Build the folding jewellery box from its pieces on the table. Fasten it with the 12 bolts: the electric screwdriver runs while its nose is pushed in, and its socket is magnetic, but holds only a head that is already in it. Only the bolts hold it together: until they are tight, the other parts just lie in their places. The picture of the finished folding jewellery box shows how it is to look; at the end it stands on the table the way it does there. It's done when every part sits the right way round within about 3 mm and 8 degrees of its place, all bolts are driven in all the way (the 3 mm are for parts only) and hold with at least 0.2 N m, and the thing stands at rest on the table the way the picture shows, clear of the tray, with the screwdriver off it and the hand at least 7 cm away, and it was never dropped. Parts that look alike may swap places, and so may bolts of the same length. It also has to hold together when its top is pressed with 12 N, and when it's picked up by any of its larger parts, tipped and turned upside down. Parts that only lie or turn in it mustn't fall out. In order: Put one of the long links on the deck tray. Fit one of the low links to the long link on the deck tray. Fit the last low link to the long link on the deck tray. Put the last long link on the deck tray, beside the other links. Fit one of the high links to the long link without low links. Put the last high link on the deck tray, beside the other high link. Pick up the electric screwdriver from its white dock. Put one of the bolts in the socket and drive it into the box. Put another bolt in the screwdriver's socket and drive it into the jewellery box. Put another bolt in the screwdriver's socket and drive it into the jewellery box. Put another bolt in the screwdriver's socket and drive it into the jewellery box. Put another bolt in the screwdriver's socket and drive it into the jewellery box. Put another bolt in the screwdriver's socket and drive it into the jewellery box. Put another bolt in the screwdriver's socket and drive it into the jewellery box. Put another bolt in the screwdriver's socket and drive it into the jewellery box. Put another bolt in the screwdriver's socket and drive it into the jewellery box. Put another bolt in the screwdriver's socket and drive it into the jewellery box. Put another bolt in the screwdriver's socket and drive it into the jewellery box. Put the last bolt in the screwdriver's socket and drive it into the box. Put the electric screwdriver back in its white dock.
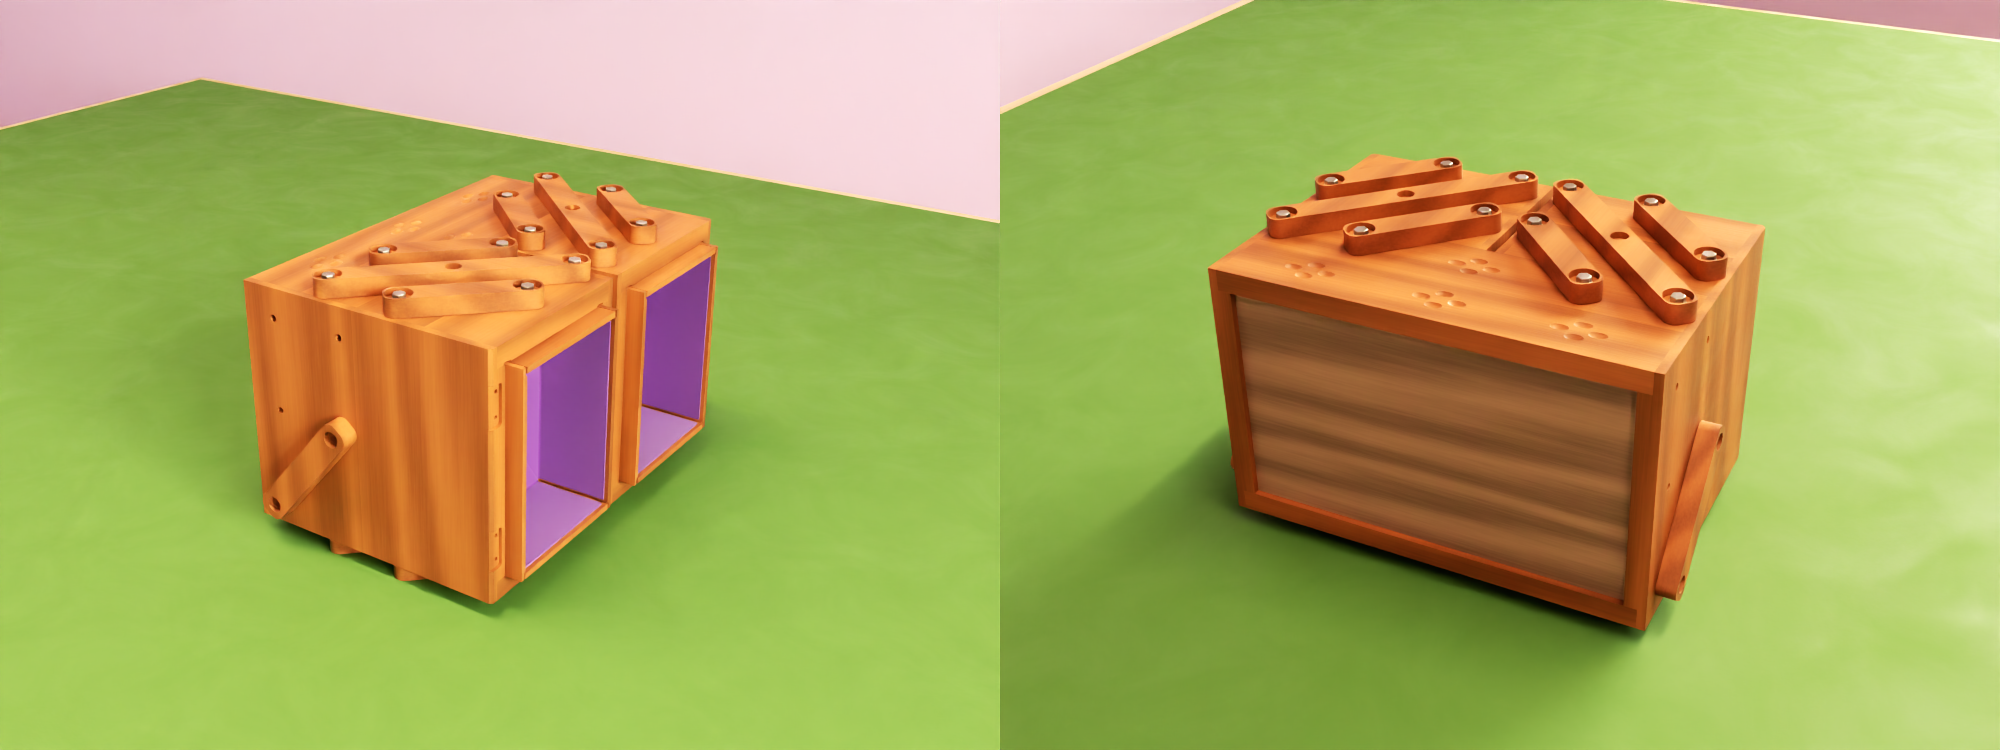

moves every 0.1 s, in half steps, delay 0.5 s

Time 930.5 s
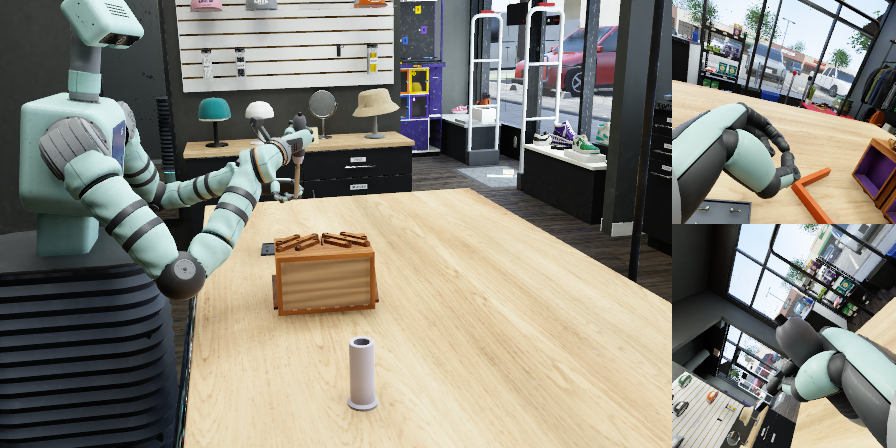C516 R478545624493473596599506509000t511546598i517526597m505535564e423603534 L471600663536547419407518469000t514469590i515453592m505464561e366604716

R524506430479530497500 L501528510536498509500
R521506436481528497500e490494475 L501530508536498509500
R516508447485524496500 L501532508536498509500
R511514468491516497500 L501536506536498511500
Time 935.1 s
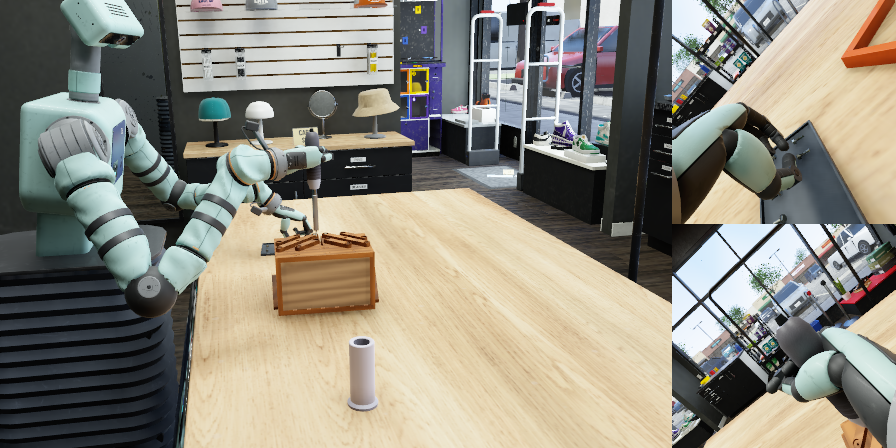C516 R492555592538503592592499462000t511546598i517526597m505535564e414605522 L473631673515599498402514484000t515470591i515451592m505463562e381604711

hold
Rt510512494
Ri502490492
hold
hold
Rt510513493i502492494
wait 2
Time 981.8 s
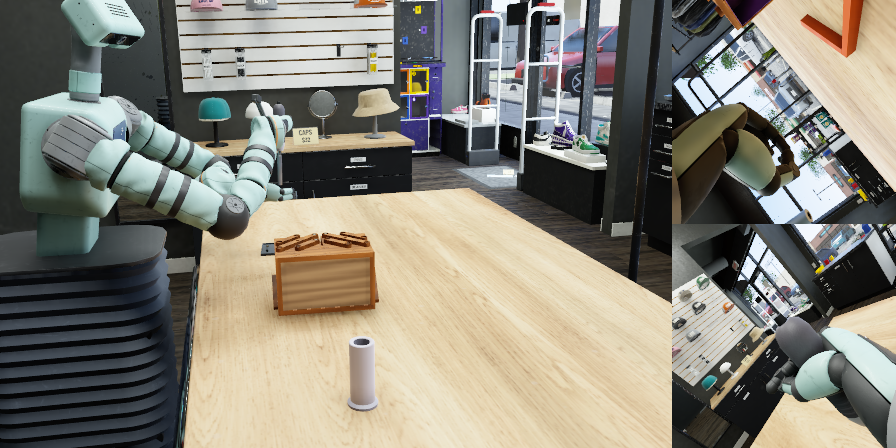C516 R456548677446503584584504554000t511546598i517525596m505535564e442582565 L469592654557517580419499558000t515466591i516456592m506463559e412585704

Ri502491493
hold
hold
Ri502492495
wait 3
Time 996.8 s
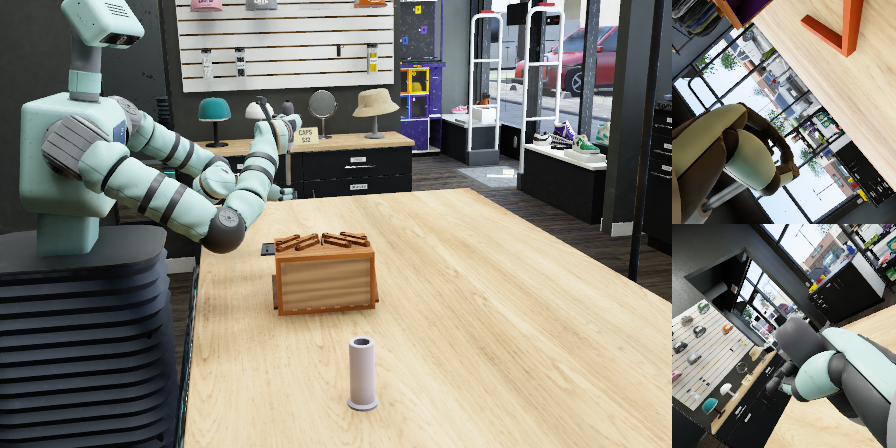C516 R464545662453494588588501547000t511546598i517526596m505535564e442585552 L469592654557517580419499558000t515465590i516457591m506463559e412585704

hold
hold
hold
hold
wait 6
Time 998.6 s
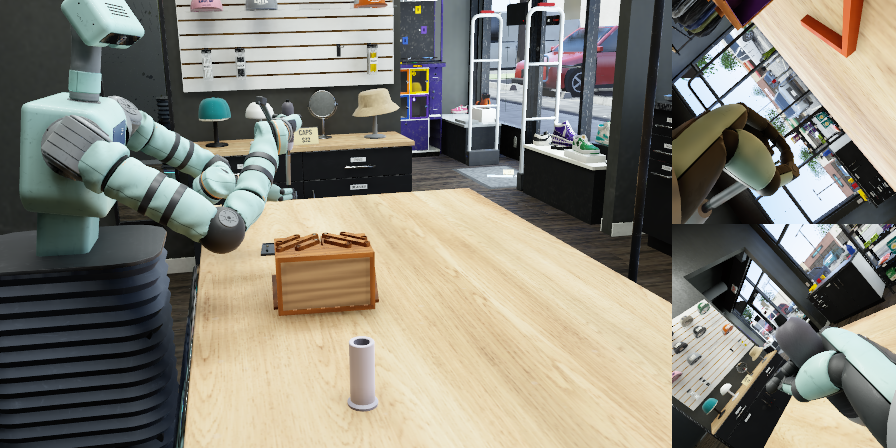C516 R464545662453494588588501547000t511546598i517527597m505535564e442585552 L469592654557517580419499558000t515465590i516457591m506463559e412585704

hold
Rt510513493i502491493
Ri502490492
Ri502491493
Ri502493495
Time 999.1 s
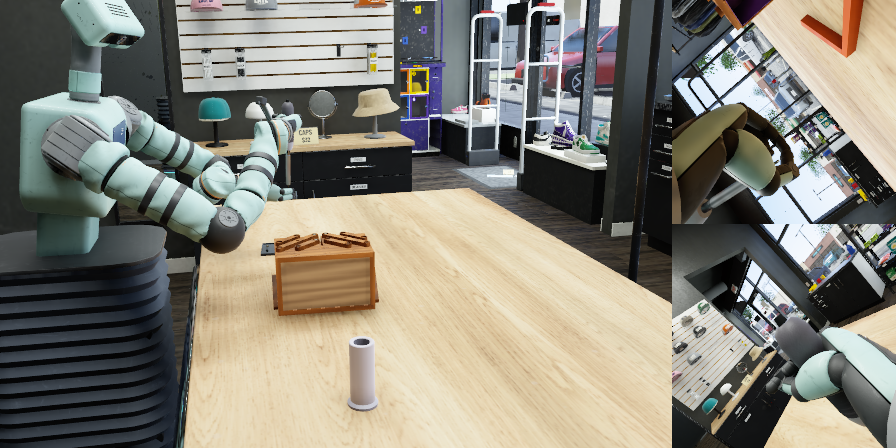C516 R464545662453494588588501547000t511546597i517527597m505535564e442585552 L469592654557517580419499558000t515465590i516457591m506463559e412585704

hold
Ri501493496
hold
hold
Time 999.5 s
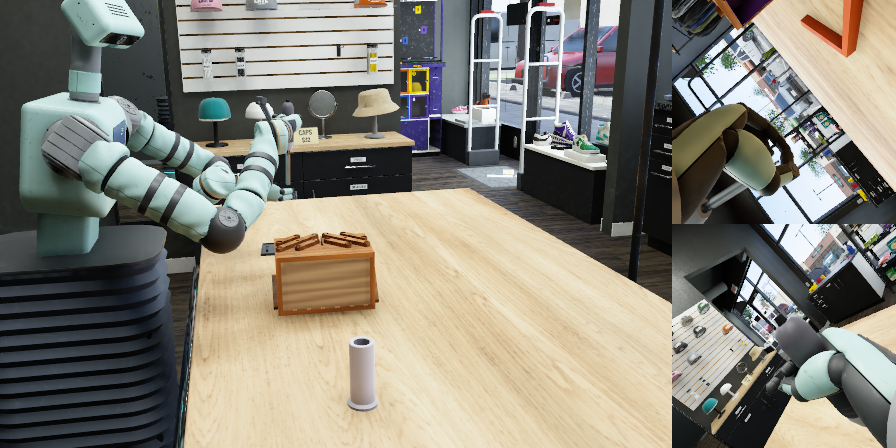C516 R464545662453494588588501547000t511546598i517525596m505535564e442585552 L469592654557517580419499558000t515465590i516457591m506463559e412585704

Ri502491493
hold
hold
Ri502493495
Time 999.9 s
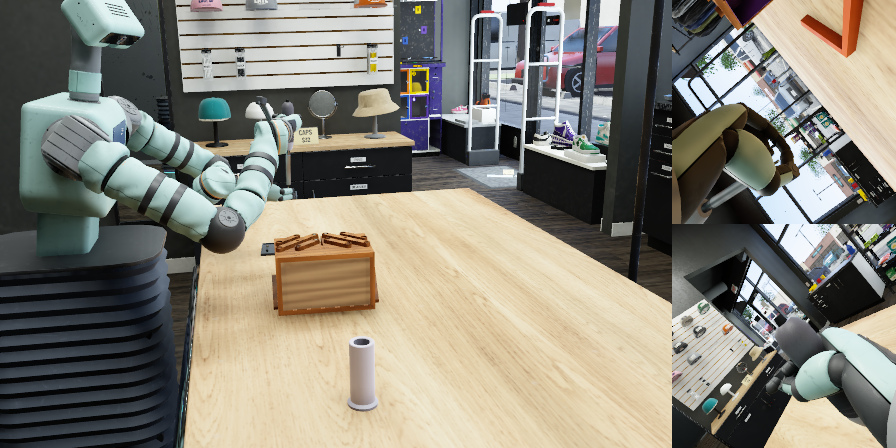C516 R464545662453494588588501547000t511546597i517527597m505535564e442585552 L469592654557517580419499558000t515465590i516457591m506463559e412585704

Ri501493496
hold
hold
Ri502491493
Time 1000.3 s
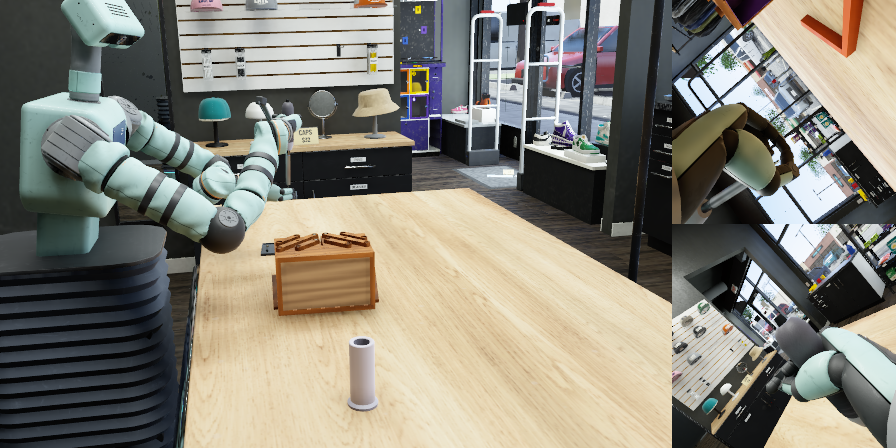C516 R464545662453494588588501547000t511546597i517525596m505535564e442585552 L469592654557517580419499558000t515465590i516457591m506463559e412585704

Ri502490492
Ri502491493
Ri502493495
hold
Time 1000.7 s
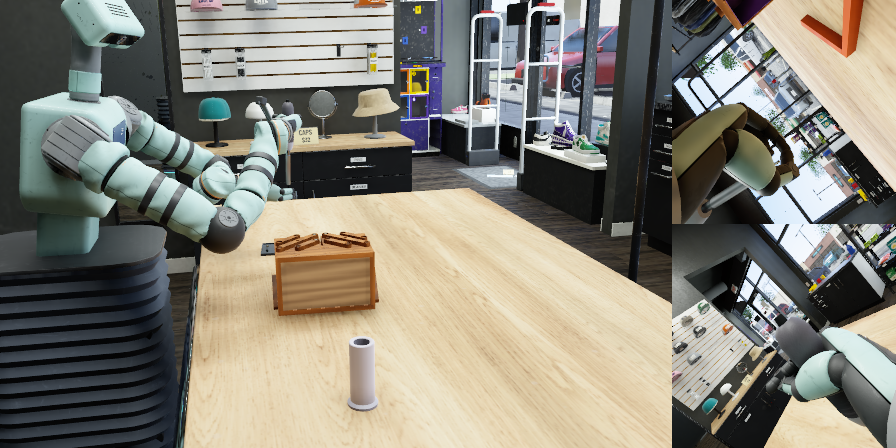C516 R464545662453494588588501547000t511546597i517527597m505535564e442585552 L469592654557517580419499558000t515465590i516457591m506463559e412585704

hold
Ri501493496
hold
hold
Ri502491493
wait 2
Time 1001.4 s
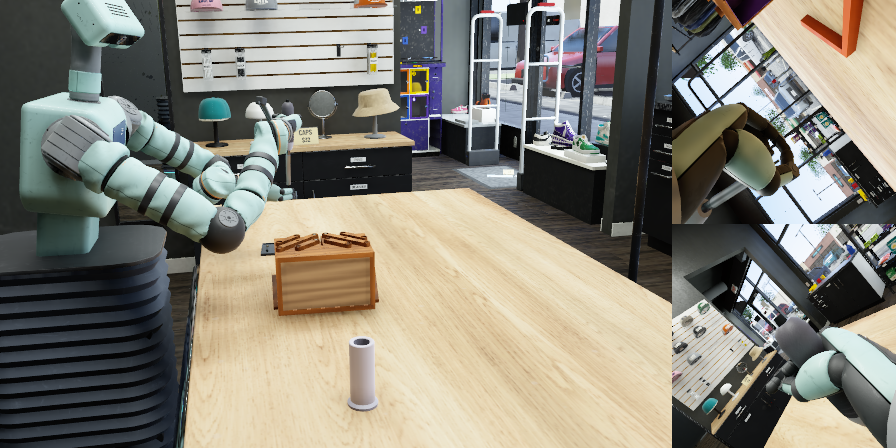C516 R464545662453494588588501547000t511546597i517526596m505535564e442585552 L469592654557517580419499558000t515465590i516457591m506463559e412585704

Ri502492495
hold
hold
hold
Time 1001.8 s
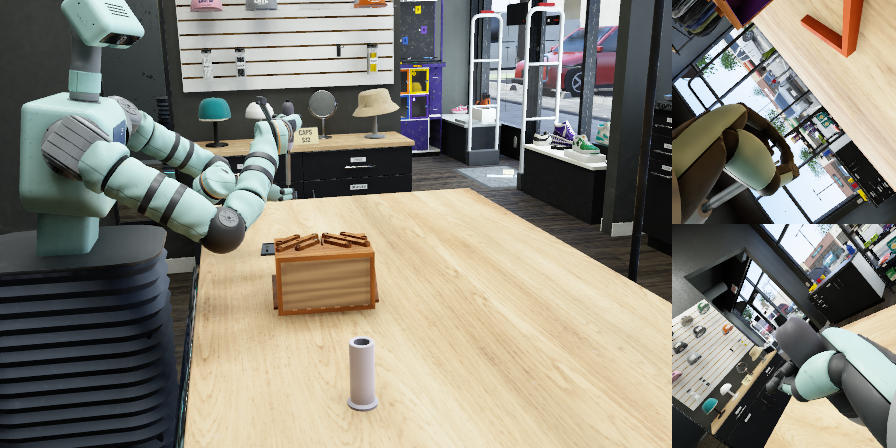C516 R464545662453494588588501547000t511546598i517526596m505535564e442585552 L469592654557517580419499558000t515465590i516457591m506463559e412585704

Ri502491493
hold
R498488498 Lt501493497i501505497
R497474496i502493495 Lt502487492i503511492m500500499
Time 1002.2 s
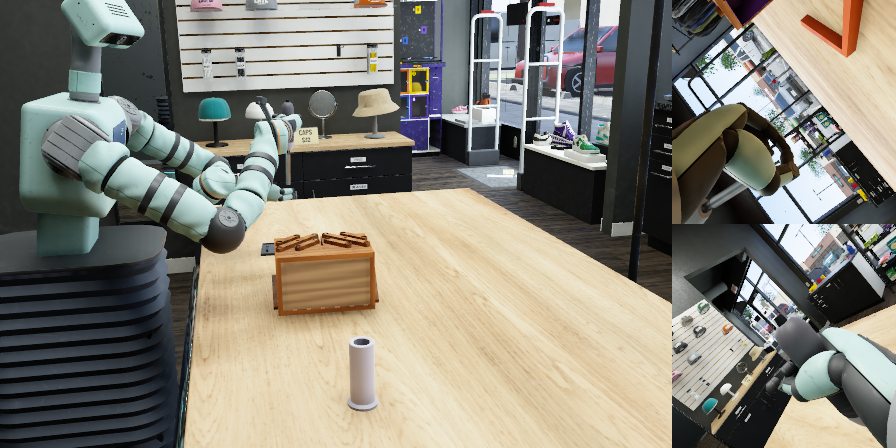C516 R464545662453494588588501547000t511546597i517527597m505535564e442585552 L469592654557517580419499558000t515465590i516457591m506463559e412585704

R503472481500506498500 Lt503482487i504516487m500500498
R516480457498516500500 Lt503482486m500500497
R527494437496524501500i501493495 Li504517487
R533504422496528501500 Lm500500497
R534510416498530500500 L498498502496500499500t503482487
R534514416498532498500 L499500508490498499500t503481486
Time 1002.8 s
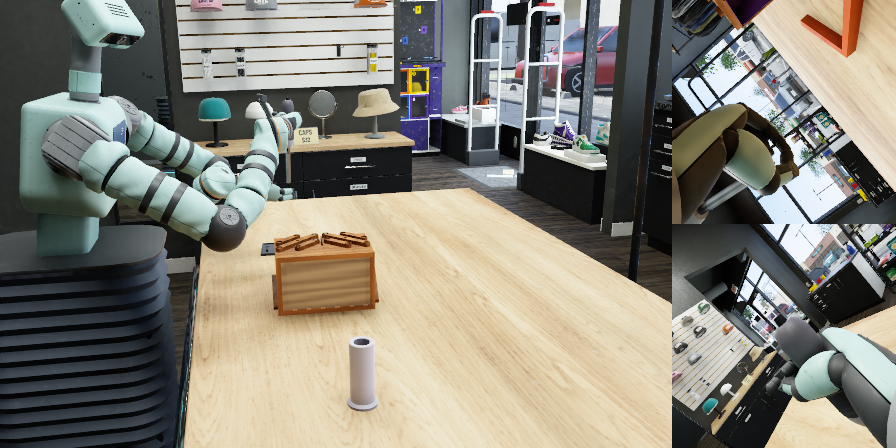C516 R464542661454494588589501546000t511546598i518525596m505535564e442584552 L469592654557517580419499558000t515465590i516457591m506463558e412585704

R534514418496532499500 L499504518482498501500t502486491i503512491m500499498
R536512418496530501500i502492495 L500506530474496500500t502485490i503514490m500499499
R537512420496530501500 L503506534468494503500t502487491i503512491m500499500e483490535
R537514422496530499500 L503510534466494503500t501492495i501507495m500501504
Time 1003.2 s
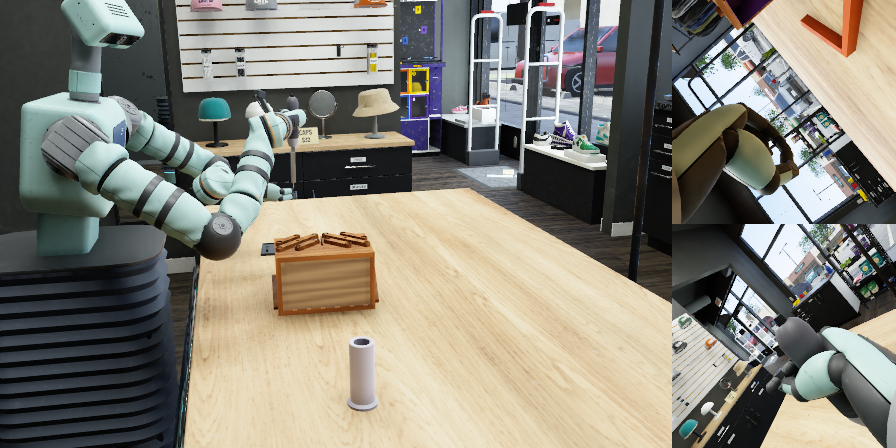C516 R470541649468495595595502532000t511546598i517526596m505535564e440588545 L469592654557517580419499558000t515464590i516458591m506463555e412585704

R537516422496530499500 L505512534466496505500t500502499i500497499m500501505
R535514420496530501500 L505510534466496505500i499496500m499501508
R535512420496532501500i502491493 L503512532467494507500t499505500i498495501
R539512421496532499500 L503516532467494509500t500502501i499498501m500500504e478484532
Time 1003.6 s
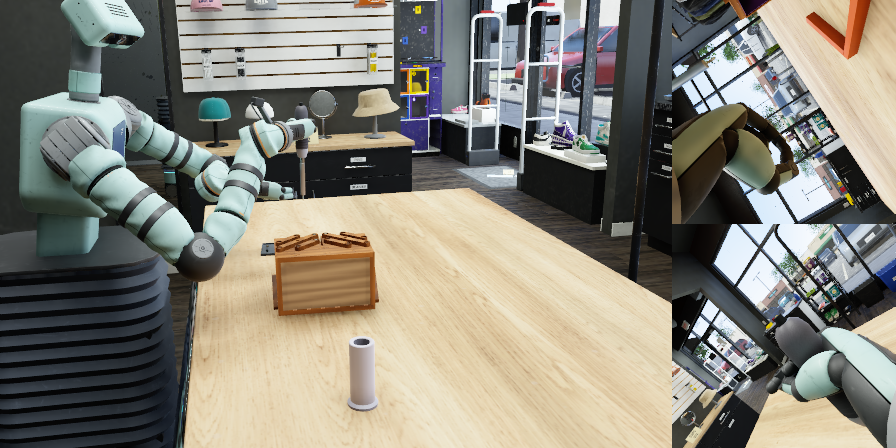C516 R480545628494498600600503506000t511546598i517526596m505535564e431595533 L470594659555530578417509556000t515464591i516458592m506462553e408584710

R535510426498528498500 L502520530467494509500t500504500i499497500
R528510433498524498500i502493495 L504522528467494511500
R517514453498518500500 L504526526468496513500t500502500
R507520477498510500500 L502526526468496513500
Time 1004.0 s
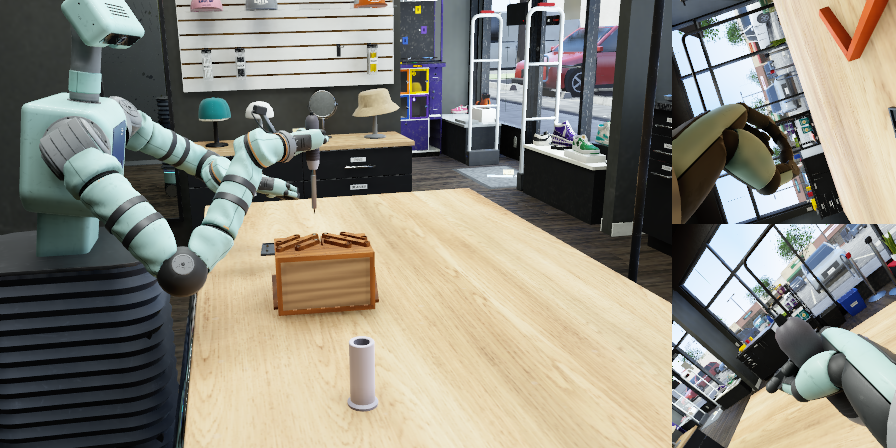C516 R490549610517500599599502483000t511546598i517526597m505535564e424599527 L471598666551552569415519549000t515465590i516455591m505464560e403583717

R499516494i501493495 L502528526468494513500
R498506498 L504530524470494515500
L503530522470494517500e487482518
R498496500 L501532520470494519500
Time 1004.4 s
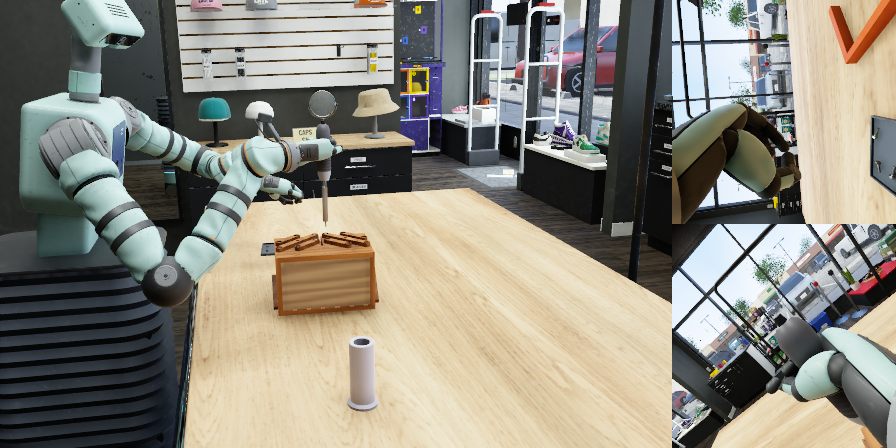C516 R498553595536502593593501464000t511546598i518525596m505535564e419602523 L472604672543571555411523539000t515469590i515452592m506464562e397580724

L503534518470496519500
L503538518472496518500
L503540518473494520500
L503540518473494520500
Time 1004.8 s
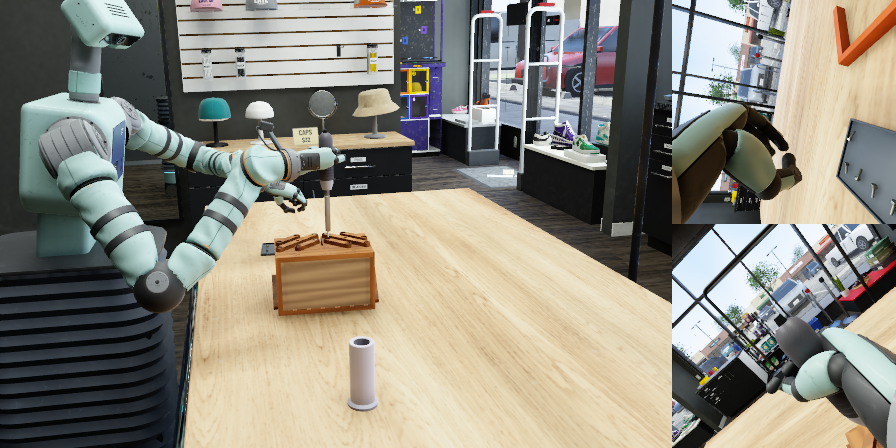C516 R498556593538502592592501462000t511546598i517525596m505535564e417603523 L473612677532587538407521530000t515470591i515451592m506464562e393577729

L502534514474494518500
L502528512478496515500
L499522508484498513500
L499514504487498508500
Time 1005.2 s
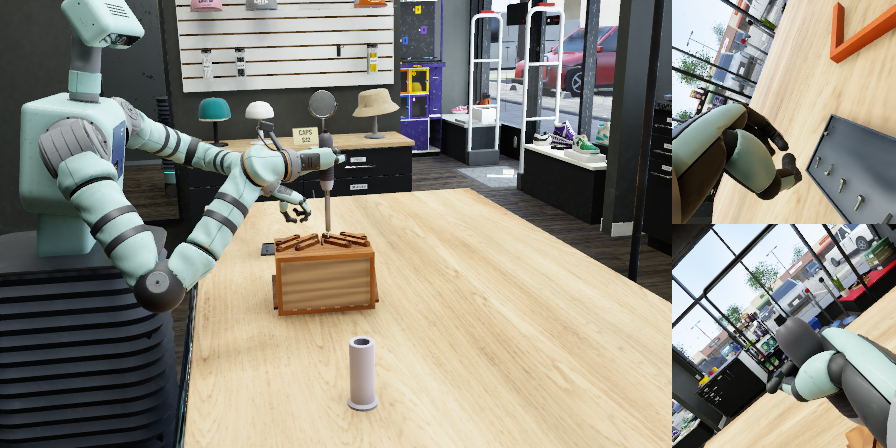C516 R499556593538502592592501462000t511546598i517525596m505535564e417603524 L473621680517597519403513523000t515470591i515451592m506464562e390575731

L498506502493498505500
hold
hold
hold
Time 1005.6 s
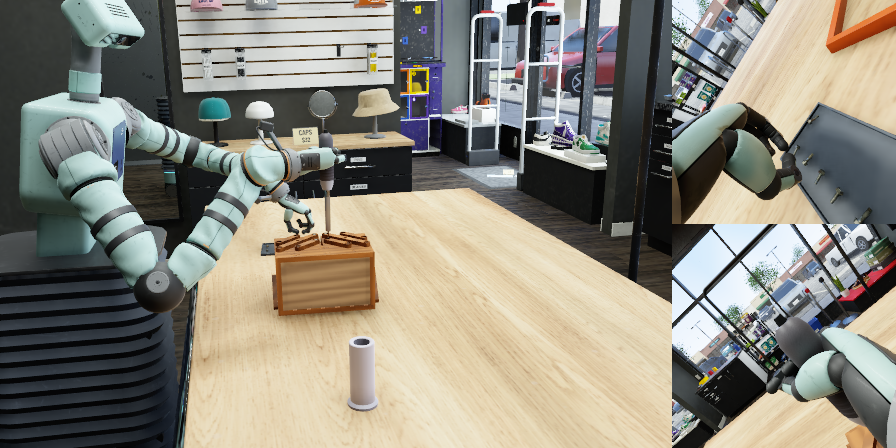C516 R499556593538502592592501462000t511546598i517525596m505535564e417603524 L474629683504600502402504518000t515470591i515451592m506464562e390575731

hold
hold
hold
hold
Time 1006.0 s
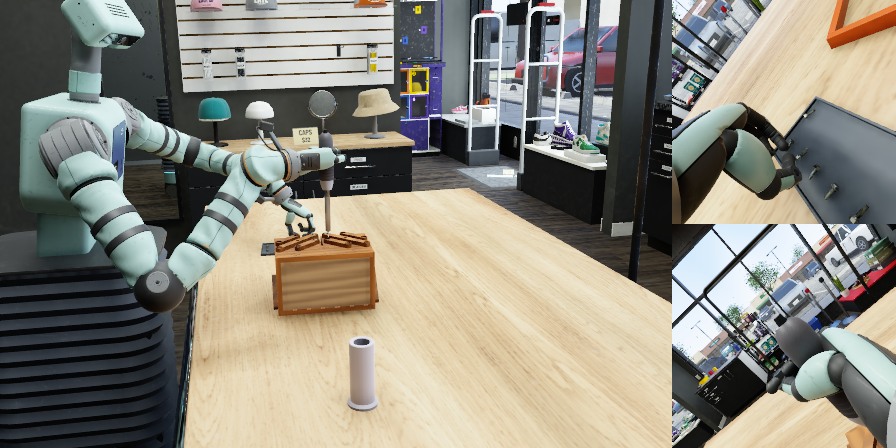C516 R499556593538502592592501462000t511546598i517525596m505535564e417603524 L474631683500600496401500516000t515470591i515451592m506464562e390575731

hold
hold
hold
hold
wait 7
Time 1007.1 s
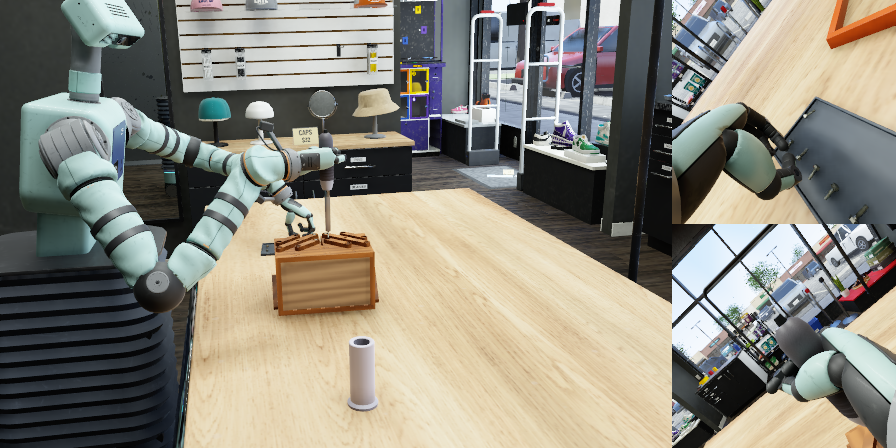C516 R499556593538502592592501462000t511546598i517525596m505535564e417603524 L474631683500600497401500516000t515470591i515451592m506464562e390575731

hold
hold
hold
hold
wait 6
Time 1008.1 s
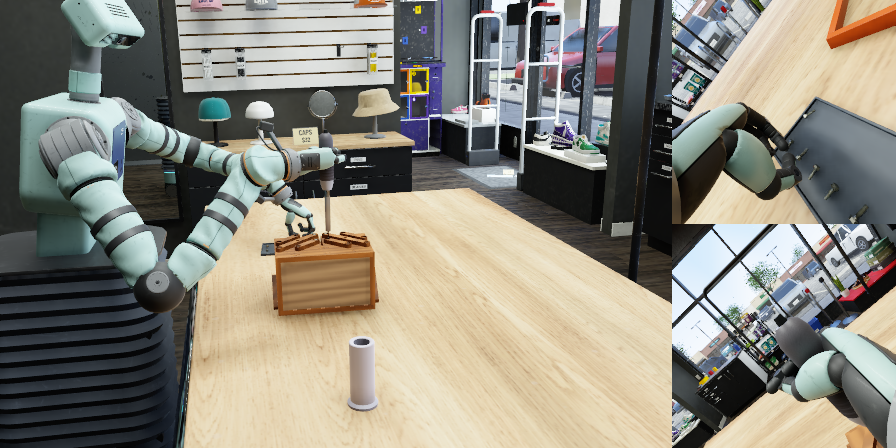C516 R499556593538502592592501462000t511546598i517525596m505535564e417603524 L474631683500600497401500516000t515470591i515451592m506464562e390575731

hold
hold
hold
hold
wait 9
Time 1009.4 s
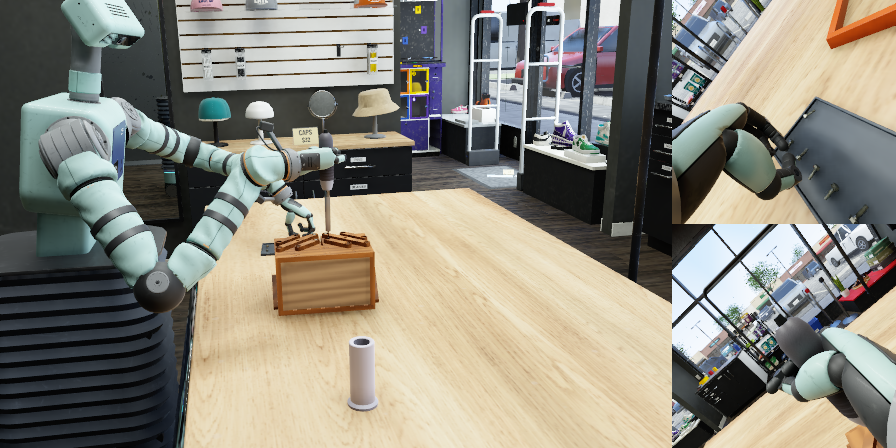C516 R499556593538502592592501462000t511546598i517525596m505535564e417603524 L474631683500600497401500516000t515470591i515451592m506464562e390575731

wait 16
Ri501493496
hold
Ri502492495
Ri502491493
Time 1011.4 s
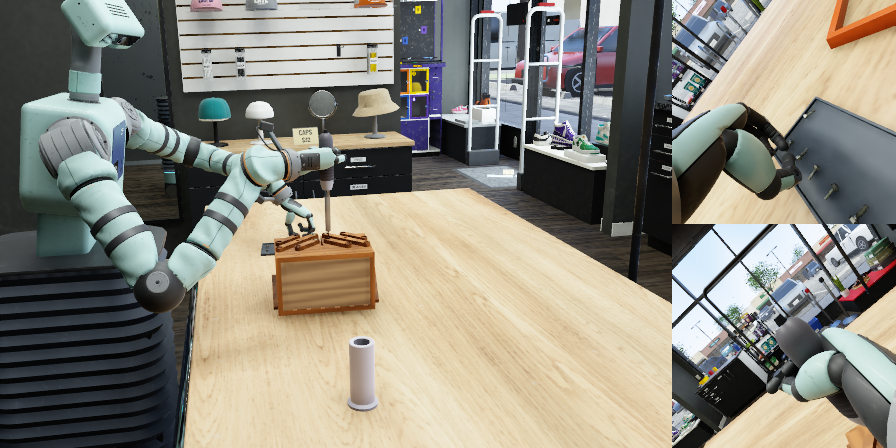C516 R499556593538502592592501462000t511546598i517525596m505535564e417603524 L474631683500600497401500516000t515470591i515451592m506464562e390575731

hold
hold
Ri501493495
hold
hold
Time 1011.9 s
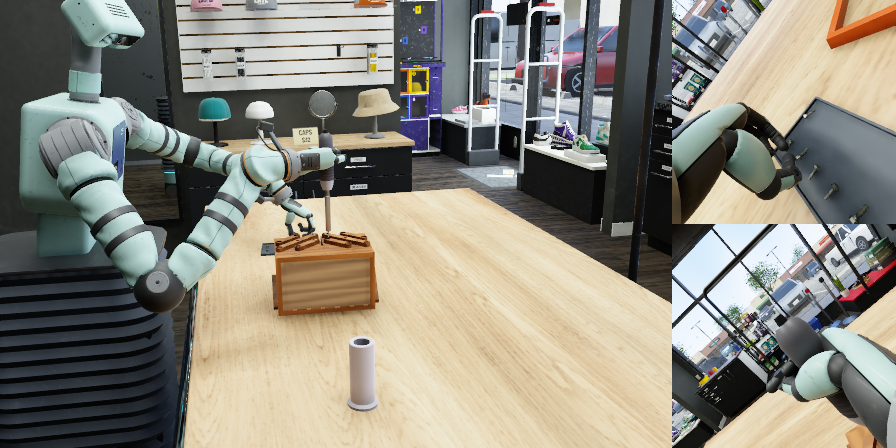C516 R499556593538502592592501462000t511546598i517526597m505535564e417603524 L474631683500600497401500516000t515470591i515451592m506464562e390575731

hold
hold
hold
hold
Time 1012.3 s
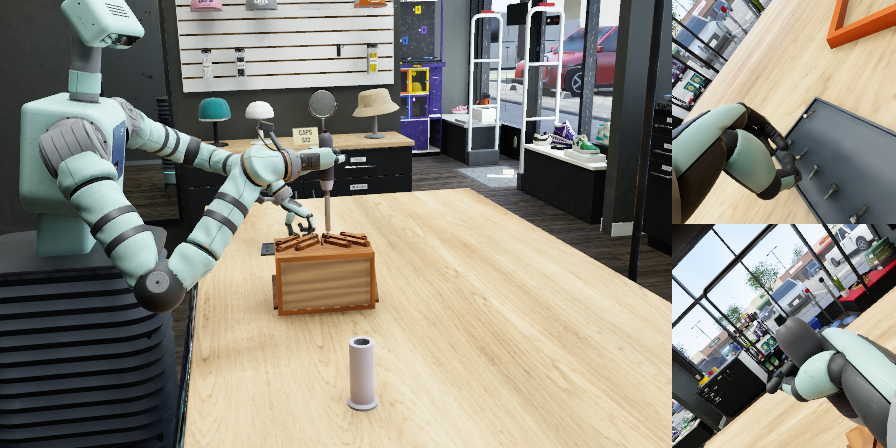C516 R499556593538502592592501462000t511546597i517526596m505535564e417603524 L474631683500600497401500516000t515470591i515451592m506464562e390575731

hold
R496498501
R494500503500500502500
R494502503
R496502503
R496502501
R498502500
R498502500
R496502501
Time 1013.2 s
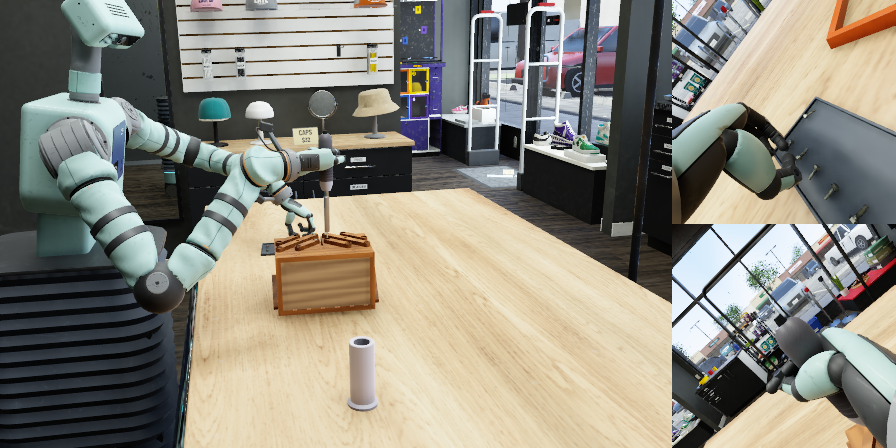C516 R498556593538502592592502461000t511546598i517526596m505535564e417603524 L474631683500600497401500516000t515470591i515451592m506464562e390575731

R496502499
hold
hold
hold
